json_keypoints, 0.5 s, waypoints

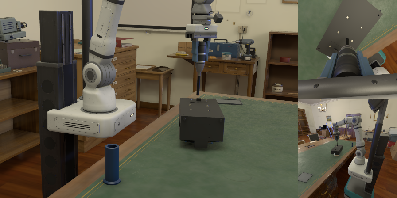R 517 -103 299, 1 0 -100, -59 -81 0, 38. Base. Camera 771 -1409 461, -31 92 -24, 94 33 3
{"arm": {"points": [516.8, -102.8, 419.2, 534.4, -80.2, 299.2, 500.4, -126.6, 299.3]}, "base": [0.0, 0.0, 0.000]}

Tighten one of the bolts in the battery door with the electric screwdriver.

{"arm": {"points": [537.7, -23.5, 407.2, 551.2, -4.0, 287.2, 525.7, -44.1, 287.2]}, "base": [0.6, 0.0, 0.000]}
